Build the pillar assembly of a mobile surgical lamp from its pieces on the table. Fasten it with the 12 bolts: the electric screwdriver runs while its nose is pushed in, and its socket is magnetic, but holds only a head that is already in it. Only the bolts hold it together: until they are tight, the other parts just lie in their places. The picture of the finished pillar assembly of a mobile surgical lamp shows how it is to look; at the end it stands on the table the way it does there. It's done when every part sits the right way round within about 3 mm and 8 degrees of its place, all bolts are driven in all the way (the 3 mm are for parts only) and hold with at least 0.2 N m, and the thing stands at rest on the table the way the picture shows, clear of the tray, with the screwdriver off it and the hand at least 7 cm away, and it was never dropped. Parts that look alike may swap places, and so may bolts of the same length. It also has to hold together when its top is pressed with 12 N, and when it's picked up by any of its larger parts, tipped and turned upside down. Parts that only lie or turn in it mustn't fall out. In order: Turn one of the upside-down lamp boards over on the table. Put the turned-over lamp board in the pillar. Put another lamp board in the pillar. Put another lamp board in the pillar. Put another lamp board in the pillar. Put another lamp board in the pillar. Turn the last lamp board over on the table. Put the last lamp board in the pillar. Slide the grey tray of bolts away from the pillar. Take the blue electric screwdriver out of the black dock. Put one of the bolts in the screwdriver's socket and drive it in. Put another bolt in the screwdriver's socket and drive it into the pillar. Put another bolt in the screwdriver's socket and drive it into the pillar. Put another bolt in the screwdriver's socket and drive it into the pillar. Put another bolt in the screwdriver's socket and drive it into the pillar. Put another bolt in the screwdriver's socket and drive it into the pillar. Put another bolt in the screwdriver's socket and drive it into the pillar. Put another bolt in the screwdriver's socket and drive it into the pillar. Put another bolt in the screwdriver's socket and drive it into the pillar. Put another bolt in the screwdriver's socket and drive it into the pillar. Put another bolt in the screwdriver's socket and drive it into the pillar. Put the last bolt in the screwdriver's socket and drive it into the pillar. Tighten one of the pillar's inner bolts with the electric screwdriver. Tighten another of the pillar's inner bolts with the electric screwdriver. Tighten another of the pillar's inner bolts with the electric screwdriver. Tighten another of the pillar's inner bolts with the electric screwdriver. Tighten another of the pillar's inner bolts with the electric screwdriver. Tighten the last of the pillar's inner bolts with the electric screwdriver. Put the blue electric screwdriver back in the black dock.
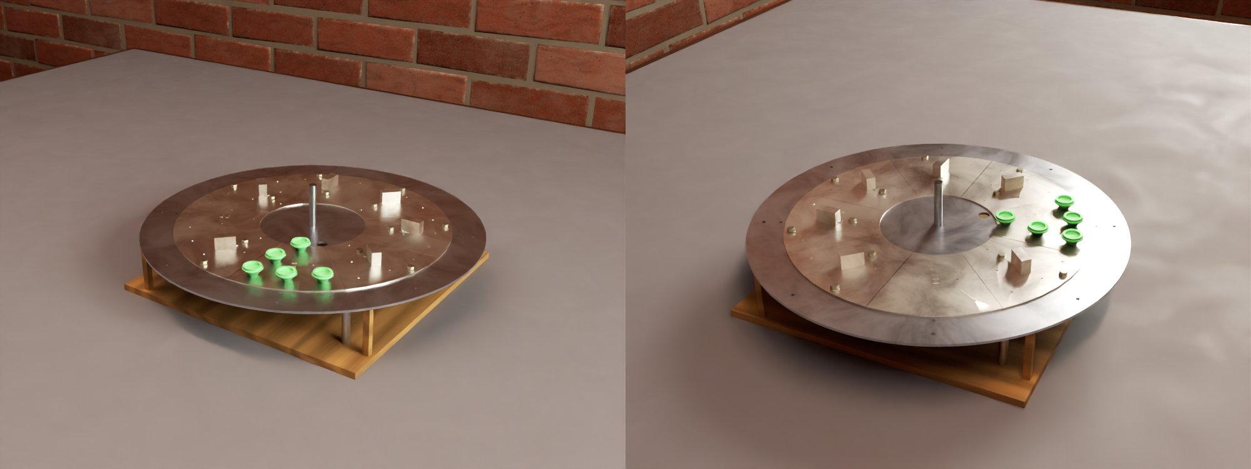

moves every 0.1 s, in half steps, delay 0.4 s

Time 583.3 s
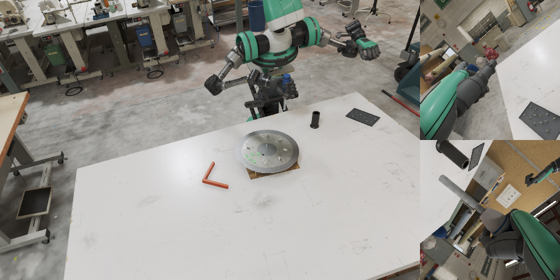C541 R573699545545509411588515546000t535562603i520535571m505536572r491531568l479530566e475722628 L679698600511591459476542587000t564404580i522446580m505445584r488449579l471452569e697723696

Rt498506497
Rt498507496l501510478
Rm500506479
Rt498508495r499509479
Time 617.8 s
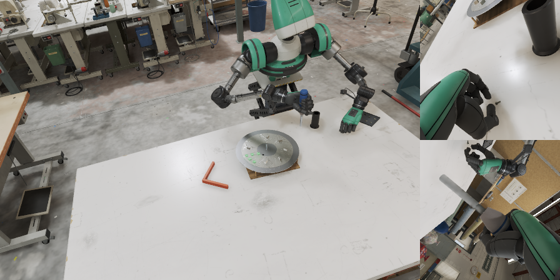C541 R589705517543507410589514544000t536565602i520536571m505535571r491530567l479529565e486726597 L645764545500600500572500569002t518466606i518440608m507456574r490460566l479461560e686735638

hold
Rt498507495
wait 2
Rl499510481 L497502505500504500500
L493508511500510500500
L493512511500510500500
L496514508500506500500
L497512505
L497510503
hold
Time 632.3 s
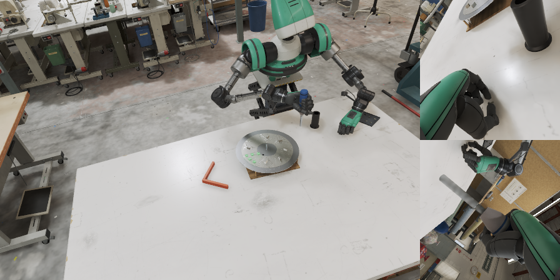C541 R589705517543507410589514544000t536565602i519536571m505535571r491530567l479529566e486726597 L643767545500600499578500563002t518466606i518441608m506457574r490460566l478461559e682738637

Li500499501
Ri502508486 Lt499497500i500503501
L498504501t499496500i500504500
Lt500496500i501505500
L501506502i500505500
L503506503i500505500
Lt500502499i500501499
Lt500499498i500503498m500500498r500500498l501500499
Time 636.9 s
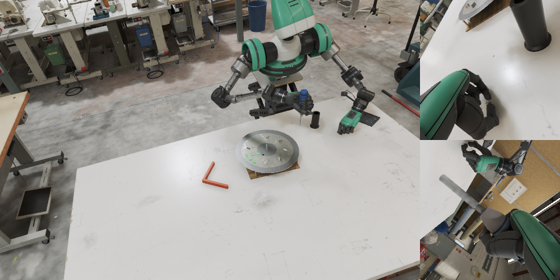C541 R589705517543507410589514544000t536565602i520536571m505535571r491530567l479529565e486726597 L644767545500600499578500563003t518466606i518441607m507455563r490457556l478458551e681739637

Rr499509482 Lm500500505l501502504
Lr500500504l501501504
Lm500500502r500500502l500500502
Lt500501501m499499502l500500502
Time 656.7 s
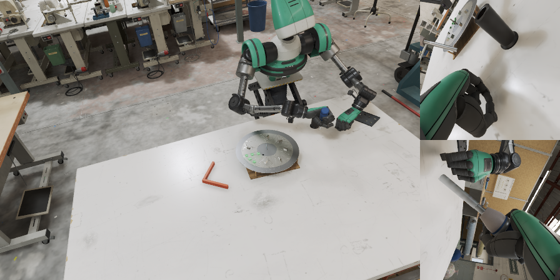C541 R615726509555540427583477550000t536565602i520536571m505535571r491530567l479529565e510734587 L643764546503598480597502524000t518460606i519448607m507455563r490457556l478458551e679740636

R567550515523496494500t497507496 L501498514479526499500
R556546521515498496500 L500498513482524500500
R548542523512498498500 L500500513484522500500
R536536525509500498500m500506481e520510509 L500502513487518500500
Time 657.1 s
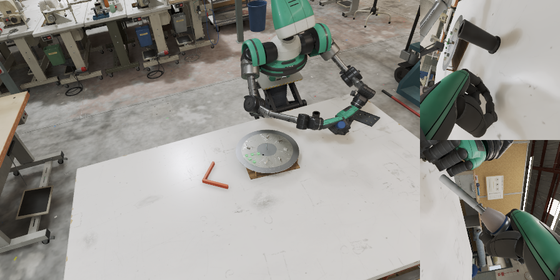C541 R634738506564555446576454545000t536565602i520536570m505535571r491530567l479529565e531734583 L643764549500593464600502504000t518460606i519448607m507455563r490457556l478458551e682741642

R523528528504500499500 L500504510487514500500t501495498
R513522528 L499508506491510502500
R508514525 L500510503496506501500
R504508517 L500508500
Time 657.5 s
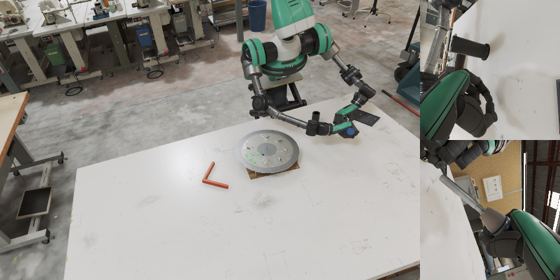C541 R646749511568558454574446540000t536565602i520536570m506535571r491530567l479529565e544735585 L643764551492587451599501485000t518460606i519448607m507455563r490457556l478458551e684743647

L500504500
R498498501
L500498503
hold
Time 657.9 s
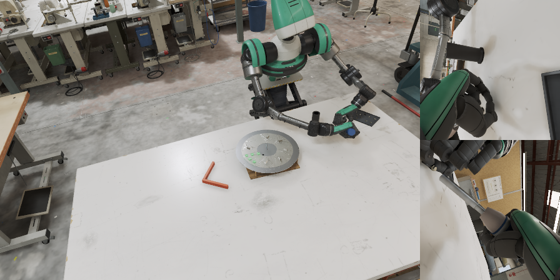C541 R648753516568558455574446540000t536565602i520536570m506535571r491530567l479529565e543738587 L643765552489585448598501480000t518460606i519448608m507455563r490457556l478458551e684743648

Rt498507496
L500500500
L500502500
L500502500
Rm499506481 L498502501
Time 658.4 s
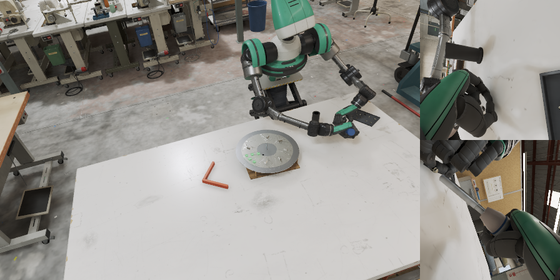C541 R648753516568558455574446540000t536565602i520536570m506535571r491530567l479529565e543739588 L643766552489585448598501480000t518460606i519448608m507455563r490457556l478458551e684744648

hold
L498504501
Rm500506481
hold
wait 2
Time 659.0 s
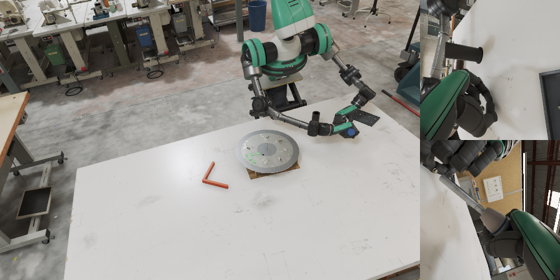C541 R648753516568558455574446540000t536565602i520536570m505535571r491530567l479529565e543739588 L643766552489585448598501480000t518460606i519448607m507455563r490457556l478458551e683744648

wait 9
Rt498506495
hold
hold
hold
hold
Rm501506481
hold
Rt498505497
hold
Rm500506481
Rt498505498
hold
R500498503
R502500506
R502502509
R501502507
Rt497506497
R500500503
R501500504
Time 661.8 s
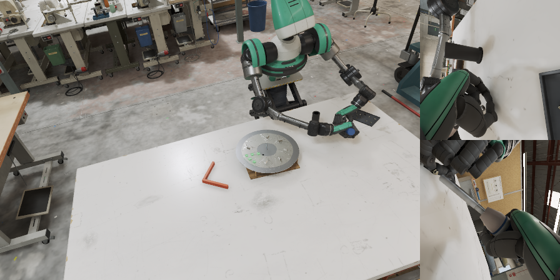C541 R649754517568558455573446541000t536565602i520536570m506535571r491530567l479529565e543739588 L643766552489585448598501480000t518460606i519448607m507455563r490457556l478458551e683744648

R502500506
R501500504
R501502504
R502504506m499506481
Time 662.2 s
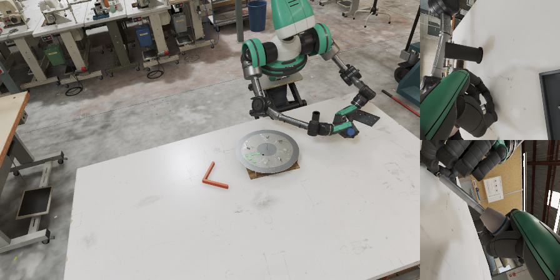C541 R649754518568558455574446540000t536565602i520536570m506535571r491530567l479529565e542740589 L643766552489585448598501480000t518460606i519448607m507455563r490457556l478458551e683744648

R504506507t498506496
R504506507
R504504507 Li501506496
R504504507m500506481
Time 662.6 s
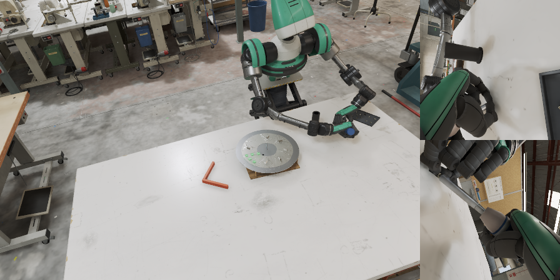C541 R649755519568558455573446540000t536565603i520536570m506535571r491530567l479529565e542740589 L643766552489585448598501480000t518460606i519448607m507455563r490457556l478458551e683744648

R505504506r500510483
R504504507
R501502507
R498500504
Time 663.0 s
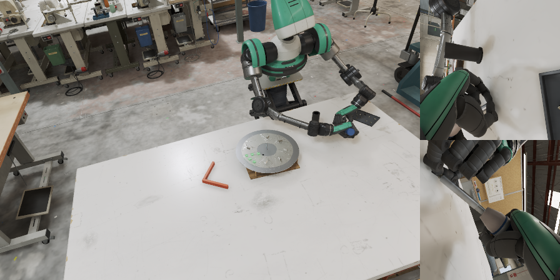C541 R649755519568558455573445541000t536565602i520536570m505535571r491530567l479529565e543740589 L643766552489585448598501480000t519460606i519448607m507455563r490457556l478458551e684744648

R498498501
R499496498
R498492494t498506496r499509483
R498492494i502508487m500506481
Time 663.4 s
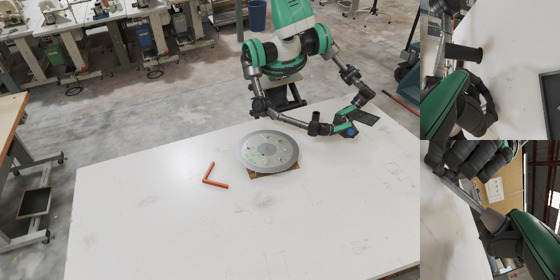C541 R649756519568558456573446541000t536565602i520536570m505535571r491530567l479529565e543740589 L643766552489585448598501480000t519460606i519448607m507455563r490457556l478458551e684744648

R498492494
hold
R500496500 Lt500495498
hold
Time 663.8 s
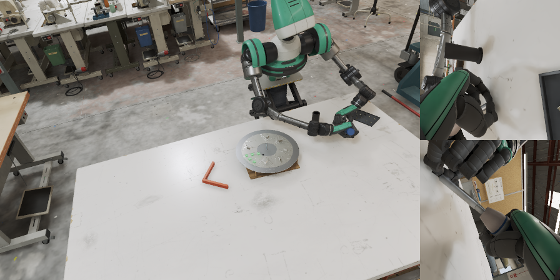C541 R649755519568558455573446541000t536565602i520536570m505535571r491530567l479529565e542740589 L643766552489585448598501480000t518461606i519448607m507455563r490457556l478458551e684744648

hold
hold
Rr498509483
R499498498
R499496496m501506481
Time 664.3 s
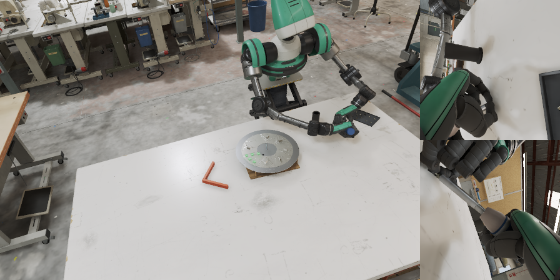C541 R649754518568558455574446540000t536565602i520536570m505535571r491530567l479529565e542740589 L643766552489585448598501480000t518461606i519448607m507455563r490457556l478458551e683744648

R499494496
R498492494l499510482
R498494494
hold
Rm500506481
Rr499510483
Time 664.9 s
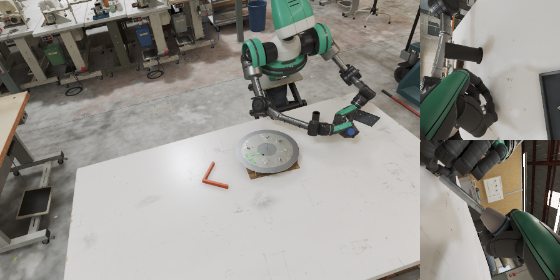C541 R649754518568558455573446541000t536565602i520536570m506535571r491530567l479529565e543740589 L643766552489585448598501480000t518461606i519448607m507455563r490457556l478458551e684744648

Ri501508486
hold
hold
hold
hold
hold
hold
Rm499506481
hold
hold
hold
Rt497505497
hold
Rm500506481r499510483
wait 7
Rt498505497
Rm501506481
Ri501509487
hold
R498500501
R500502503
R501504504
R501504504
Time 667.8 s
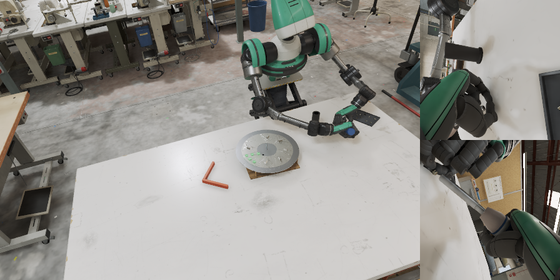C541 R649753517568558455574446540000t536565602i520536570m506535571r491530567l479529565e543739588 L643766552489585448598501480000t518461606i519448607m507455563r490457556l478458551e684744648

R499502506m500507482
R499500506t498506497l500510482
R501500504
hold
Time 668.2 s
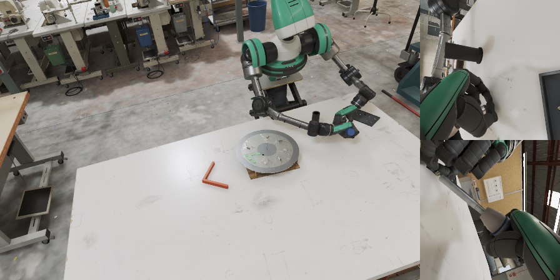C541 R649754518568558455574446540000t536565602i520536570m506535571r491530567l479529565e543740589 L643766552489585448598501480000t518461606i519448607m507455563r490457556l478458551e684744648

R501500504
R501502504
R501504504l499510483
R502504506
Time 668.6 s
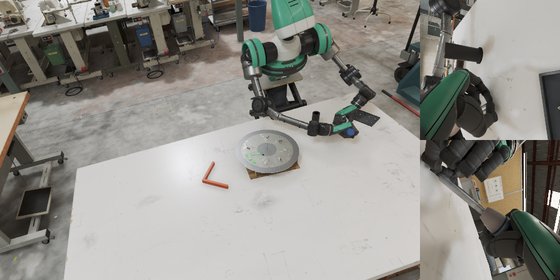C541 R649755519568558455574446540000t536565602i520536570m506535571r491530567l479529565e542740589 L643766552489585448598501480000t518461606i519448607m507455563r490457556l478458551e684744648

R504504507
R504504507m500506481
R504504507
R505504506
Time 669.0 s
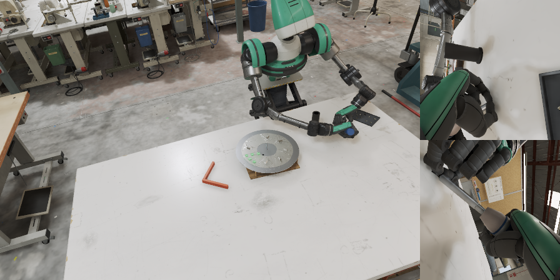C541 R649755519568558455573445540000t536565602i520536570m506535571r491530567l479529565e542741589 L643766552489585448598501480000t518461606i519448607m507455563r490457556l478458551e684744648

R505504506 Lt500495498
R501502507i502508487
R499502506
R500500500
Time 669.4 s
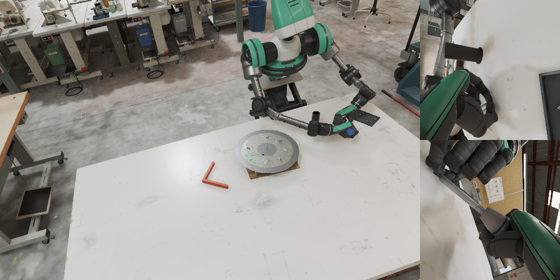C541 R649756520568558456573446541000t536565602i519536570m505535571r491530567l479529565e543741590 L643766552489585448598501480000t518461606i519448607m507455563r490457556l478458551e684744648

R499498498
R497496497t498506496
R497496497m499507482
R496494495l499510483
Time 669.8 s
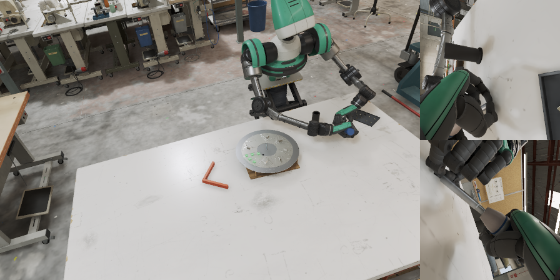C541 R649756520568558456573445541000t536565602i520536570m506535571r491530567l479529565e542741590 L643766552489585448598501480000t518461606i519448607m507455563r490457556l478458551e684744648

L500504500
R497496497
Rm500507483
hold
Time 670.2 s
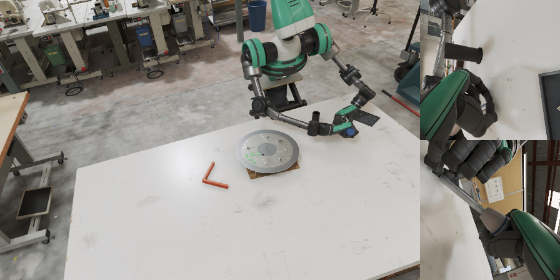C541 R649755519568558455573446541000t536565602i520536570m505534571r491530567l479529565e542741590 L643766552489585448598501480000t518461606i519448607m507455563r490457556l478458551e684744648

hold
hold
hold
Ri501508486
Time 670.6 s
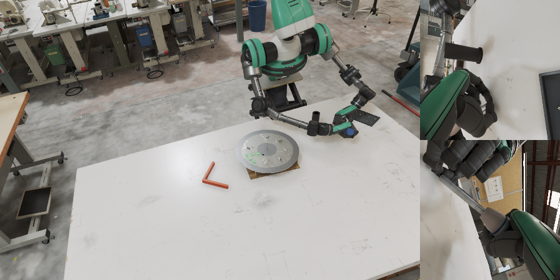C541 R649755519568558454574446540000t536565602i520536571m505535571r491530567l479529565e542741590 L643766552489585448598501480000t517461606i519448607m507455563r490457556l478458551e683744648

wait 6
Lt501496498i501505497
Rm500507484 Lt500498499i500502499
Lt500501500i500499500
hold
Lt501502500i500498500
Lt500503500i499497500
Lt500505501i499495501
